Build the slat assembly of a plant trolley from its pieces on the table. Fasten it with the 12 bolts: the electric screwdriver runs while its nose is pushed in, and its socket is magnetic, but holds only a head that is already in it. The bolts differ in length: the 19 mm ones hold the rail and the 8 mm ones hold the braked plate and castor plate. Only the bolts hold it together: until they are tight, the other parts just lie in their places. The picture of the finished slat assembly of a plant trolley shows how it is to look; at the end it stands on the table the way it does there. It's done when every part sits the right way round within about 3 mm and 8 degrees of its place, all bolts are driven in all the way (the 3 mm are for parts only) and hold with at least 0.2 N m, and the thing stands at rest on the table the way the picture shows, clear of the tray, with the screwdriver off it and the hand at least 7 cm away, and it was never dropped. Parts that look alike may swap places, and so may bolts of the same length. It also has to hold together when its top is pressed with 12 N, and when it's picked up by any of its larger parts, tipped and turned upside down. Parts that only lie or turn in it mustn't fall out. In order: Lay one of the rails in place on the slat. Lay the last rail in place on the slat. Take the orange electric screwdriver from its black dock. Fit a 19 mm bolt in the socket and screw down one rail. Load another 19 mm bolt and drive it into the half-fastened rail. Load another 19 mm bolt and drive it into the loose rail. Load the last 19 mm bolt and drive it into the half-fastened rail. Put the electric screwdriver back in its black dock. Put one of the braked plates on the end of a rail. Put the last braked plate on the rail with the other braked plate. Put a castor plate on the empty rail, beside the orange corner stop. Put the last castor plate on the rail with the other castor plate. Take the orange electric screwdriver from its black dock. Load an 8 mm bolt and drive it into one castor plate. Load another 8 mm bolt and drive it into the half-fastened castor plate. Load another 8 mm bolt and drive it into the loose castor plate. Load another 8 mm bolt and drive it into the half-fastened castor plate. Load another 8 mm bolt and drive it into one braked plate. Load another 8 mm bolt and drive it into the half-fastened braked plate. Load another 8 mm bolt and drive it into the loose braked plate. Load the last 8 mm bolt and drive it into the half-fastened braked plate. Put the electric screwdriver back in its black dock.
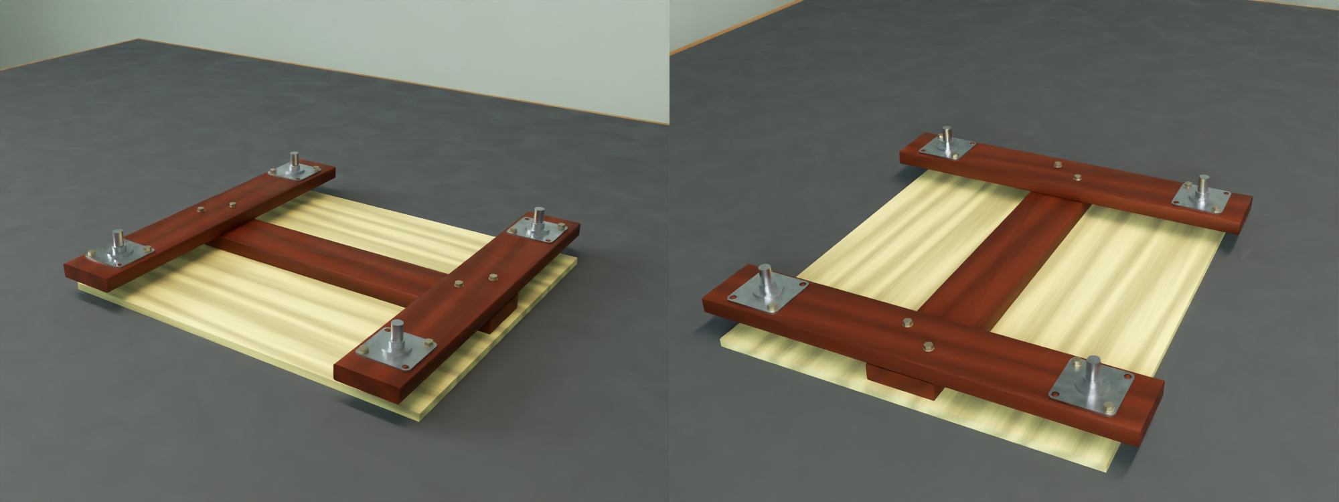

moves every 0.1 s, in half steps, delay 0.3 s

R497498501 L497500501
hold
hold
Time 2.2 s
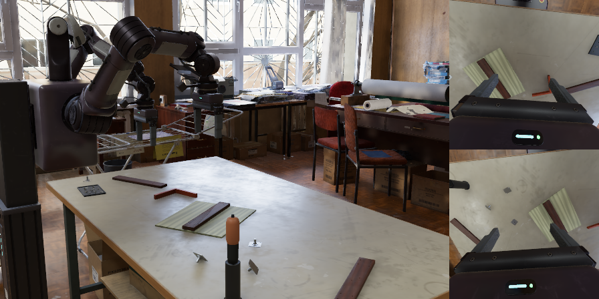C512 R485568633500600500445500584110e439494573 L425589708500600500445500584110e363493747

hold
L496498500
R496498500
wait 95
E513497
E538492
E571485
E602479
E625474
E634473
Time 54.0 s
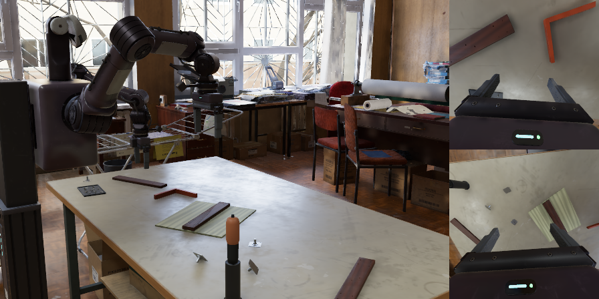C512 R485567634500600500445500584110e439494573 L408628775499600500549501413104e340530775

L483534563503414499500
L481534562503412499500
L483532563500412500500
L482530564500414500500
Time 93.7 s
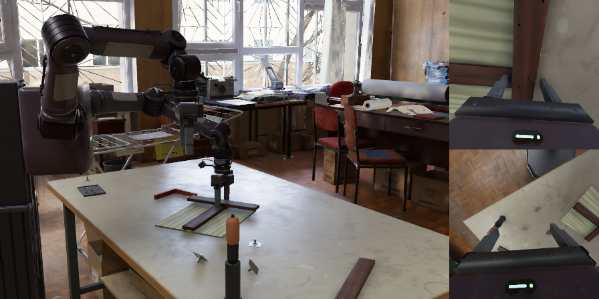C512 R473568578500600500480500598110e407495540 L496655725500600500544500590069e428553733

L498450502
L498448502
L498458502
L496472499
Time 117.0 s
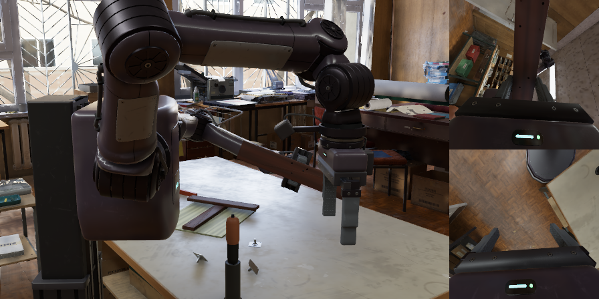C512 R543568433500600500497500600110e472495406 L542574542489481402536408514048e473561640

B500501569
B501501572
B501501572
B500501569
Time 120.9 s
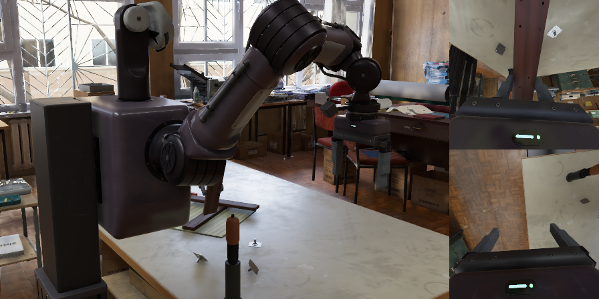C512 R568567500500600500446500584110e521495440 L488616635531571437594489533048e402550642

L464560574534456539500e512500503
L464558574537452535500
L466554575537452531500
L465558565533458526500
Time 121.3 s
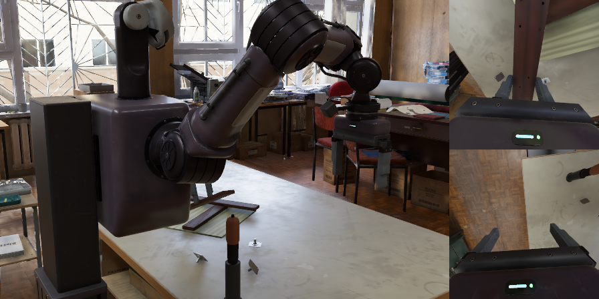C512 R568568500500600500446500584110e522494440 L480631652518591464579509561048e404550642

L475554553529464518500
L483548534521476511500
L488542519513488506500
L496528507506494502500
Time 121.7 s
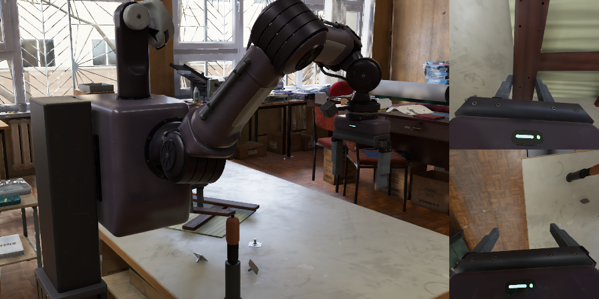C512 R568567500500600500446500584110e522494440 L472643667503600492552505585048e406551643

L500516500
L499506497
hold
hold
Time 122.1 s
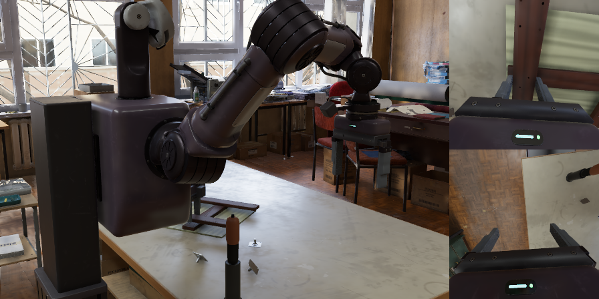C512 R568567500500600500446500584110e522494440 L470651672500600500543500590048e408553643

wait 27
L498500496
L495500492502500501500
L493502488
L493502486
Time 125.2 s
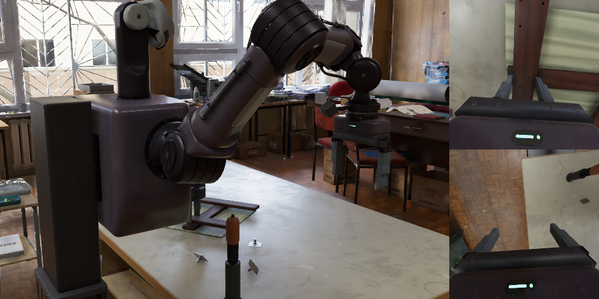C512 R568567500500600500446500584110e522494440 L470652671500600500543500590048e408553643

L494502487
L495502490
L497502493
L499504497
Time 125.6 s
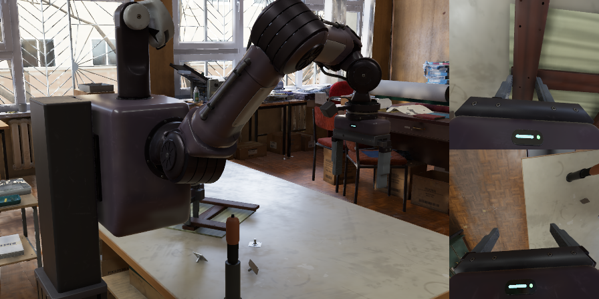C512 R568567500500600500446500584110e522494440 L469653669499600501543500590048e407554643

L501504498
L500506500
hold
L497506501
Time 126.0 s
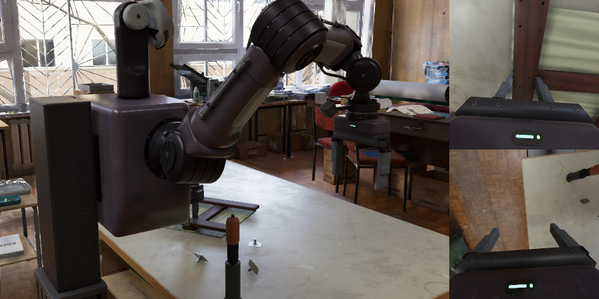C512 R568567500500600500446500584110e522494440 L468654669500600501543500590048e407554643

hold
L497508498
L498508496
L499508494
L500508496499500502500
L502508497
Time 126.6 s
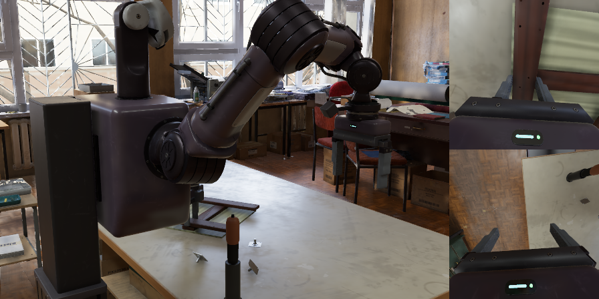C512 R568568500500600500446500584110e522494440 L468654669500600501543499590048e406554643

L501508498
L502510501
L500512500
L499514497
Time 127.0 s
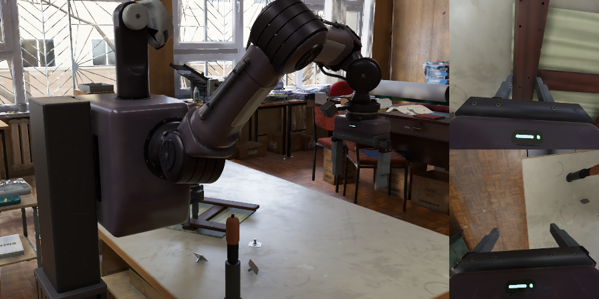C512 R568567500500600500446500584110e522494440 L468654669500600501543499590048e407554643

L497512498
L497510498
hold
L498508499
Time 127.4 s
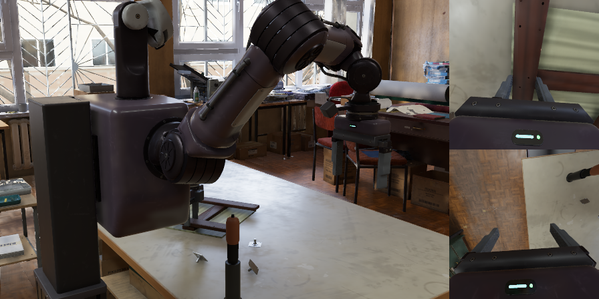C512 R568567499500600500446500584110e522494440 L468654669499600501543499590048e407554643

hold
hold
hold
hold
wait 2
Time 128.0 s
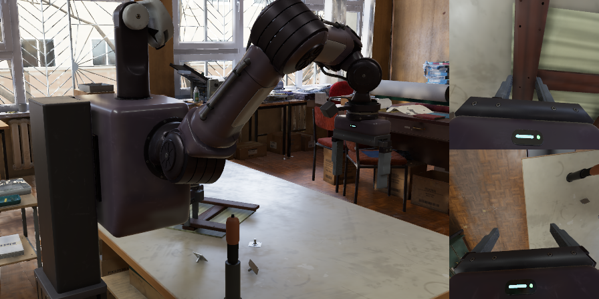C512 R568567500500600500446500584110e522494440 L468654669499600501543499590048e407554643

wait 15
L498504496
L496498495499500502500
hold
L499500497
L501502498
L500504500
L498504499
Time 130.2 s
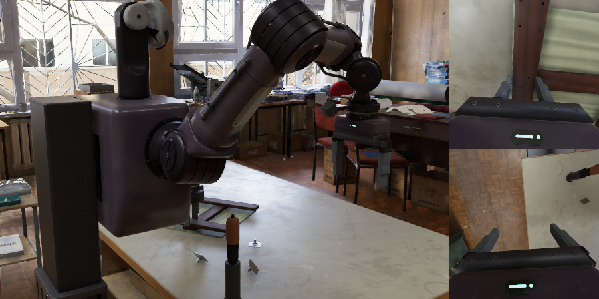C512 R568567500500600500446500584110e522494440 L468654668499600500543500590048e407554643

L497504498
hold
L498504496
L499504494
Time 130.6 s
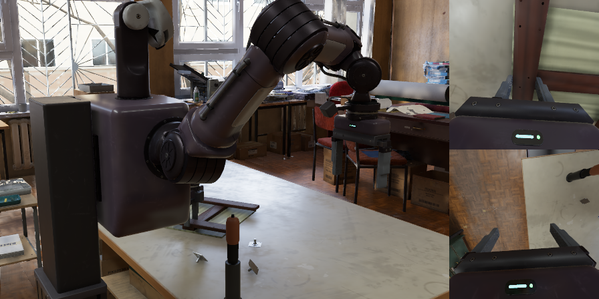C512 R568567500500600500446500584110e522494440 L468654668499600500543500590048e407554643

L500504496
L502504497
L501504498
L500504500
L497504501
L498506499
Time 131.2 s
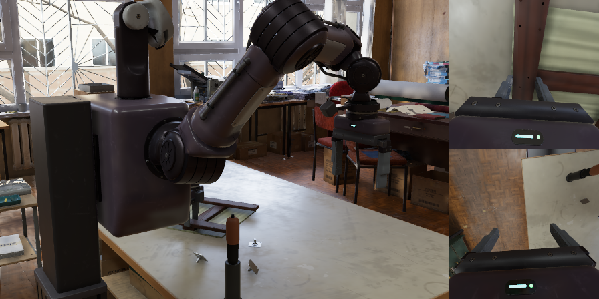C512 R568567500500600500446500584110e522494440 L468654668499600500543500590048e407554643

L497508498
L499508497
L499506497
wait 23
L499506497502500501520
hold
hold
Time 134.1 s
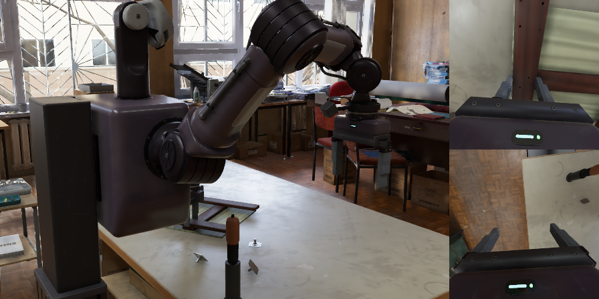C512 R568567500500600500446500584110e522494440 L468654668499600500543500590048e407554643

hold
hold
hold
L497500498
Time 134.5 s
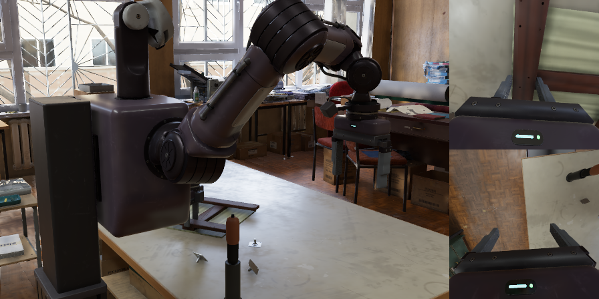C512 R568567500500600500446500584110e522494440 L468655668499600501543500590058e407554643

hold
hold
hold
hold
hold
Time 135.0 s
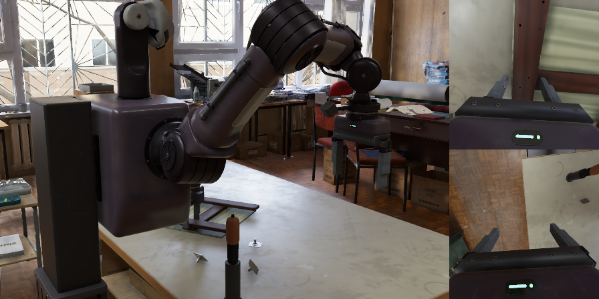C512 R568567500500600500446500584110e522494440 L468655668499600501543500590068e407554643

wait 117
L498496499
L498490499
L498474499
L498458499
L498448499
L501444498
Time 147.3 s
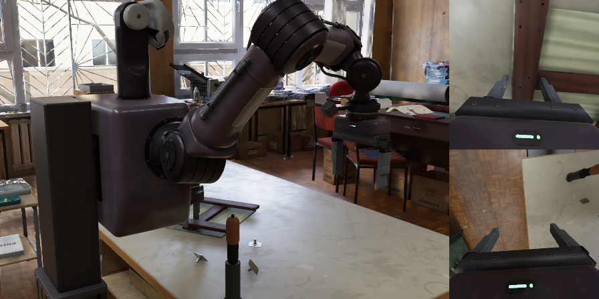C512 R568567500500600500446500584110e522494440 L468654668498600501543500590068e407554643

L501456498
L499472497
L501484498
hold
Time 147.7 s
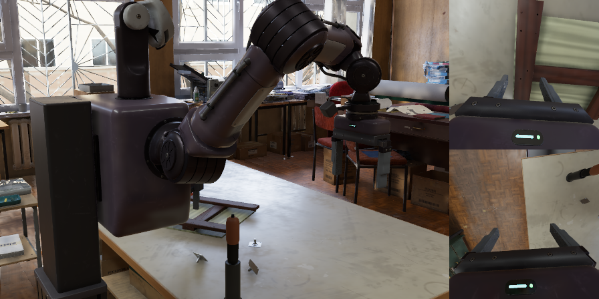C512 R568567500500600500446500584110e522494440 L468643668499600501543500590068e404552642

hold
hold
hold
hold
R499498497
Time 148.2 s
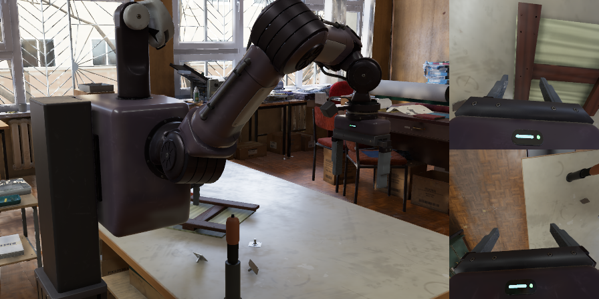C512 R568567500500600500446500584110e522494440 L468640668498600501543500590068e404551642

R499490497 L499488497e504486500
R499476497 L499474497e504472500
R498462496e502462504 L498460499e504460500
R498452496e501452506 L497450498e504450500
R498442499e503442507 L499440497e504442500
R497440498e505438503 L499438497e506440502
